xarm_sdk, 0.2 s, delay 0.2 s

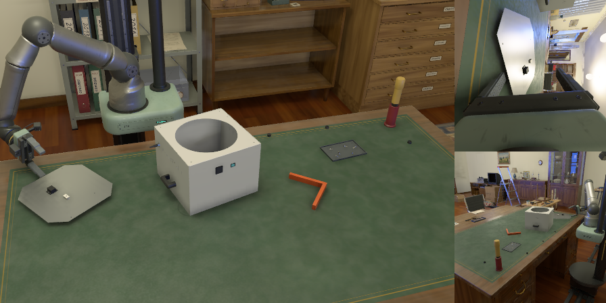R 385 -332 66, 80 53 -29, 24 16 96, 109. Base. Camera 1854 -133 1065, -78 24 -57, 28 96 2
arm.set_servo_cartesian([385.5, -331.7, 65.5, 106.6, 0.0, 123.8])
arm.set_gripper_position(840)
base.move(0.0, 0.0, 0.0)

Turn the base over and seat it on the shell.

arm.set_servo_cartesian([388.8, -329.5, 65.5, 106.8, 0.0, 123.8])
arm.set_gripper_position(849)
